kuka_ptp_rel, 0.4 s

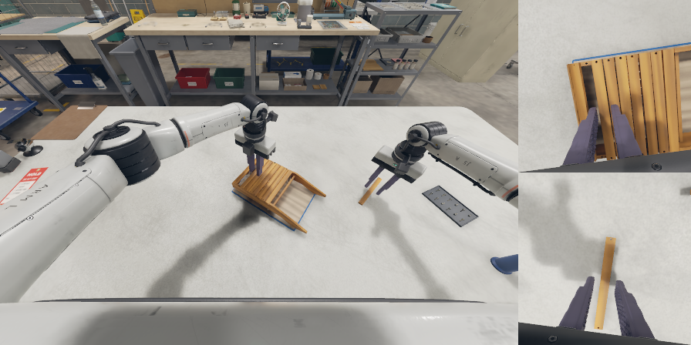R joints 55 55 -64 70 -107 80 -120, 507 -439 35, 0 0 -100, 74 68 0, 34. L joints 75 1 -86 51 -104 83 15, 558 14 76, 0 0 -100, -57 -82 0, 23. Torso joints 389. Base. Head 0 52. Camera 145 0 591, 62 0 -79, 0 -100 0

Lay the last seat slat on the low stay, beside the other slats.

R: PTP_REL {A1 -0.39, A2 -1.16, A3 -0.30, A4 -2.31, A5 -0.25, A6 -1.22, A7 -1.56}
R: GRIP(26.1)
